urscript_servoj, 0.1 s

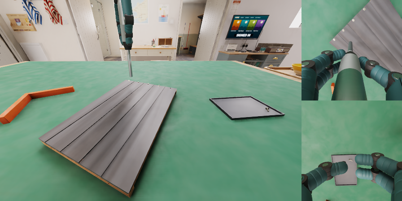R joints 85 110 -57 119 106 -84 -153, 403 -405 162, 0 0 -100, -99 -11 0, 10, tips 0 -14 130, 12 13 131, -12 13 131. L joints 114 47 -70 88 -84 96 -93, 533 64 169, -1 0 -100, -94 -34 1, 19, tips 0 18 145, 12 -18 146, -12 -19 146. Torso joints 393. Base. Camera 186 -1 178, 84 -1 -54, -1 -100 0
servoj([1.4774, 1.9213, -0.9969, 2.0688, 1.8473, -1.4578, -2.6775]) # right
rq_move(235) # right
set_thumb([0.000, -0.014, 0.130]) # right
set_index([0.012, 0.013, 0.131]) # right
set_middle([-0.012, 0.013, 0.131]) # right
servoj([1.9910, 0.8160, -1.2172, 1.5417, -1.4685, 1.6758, -1.6168]) # left
rq_move(216) # left
set_thumb([0.000, 0.018, 0.145]) # left
set_index([0.012, -0.018, 0.146]) # left
set_middle([-0.012, -0.019, 0.146]) # left
set_torso([0.393])
set_base([0.000, 0.000, 0.0000])

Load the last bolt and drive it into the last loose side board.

servoj([1.4777, 1.9211, -0.9966, 2.0698, 1.8472, -1.4581, -2.6761]) # right
rq_move(234) # right
set_thumb([0.000, -0.015, 0.129]) # right
set_index([0.012, 0.012, 0.131]) # right
servoj([1.9916, 0.8172, -1.2164, 1.5426, -1.4677, 1.6767, -1.6167]) # left
rq_move(246) # left
set_thumb([0.000, -0.010, 0.131]) # left
set_index([0.012, 0.005, 0.136]) # left
set_middle([-0.012, 0.004, 0.136]) # left
set_base([0.000, -0.025, -0.0001])
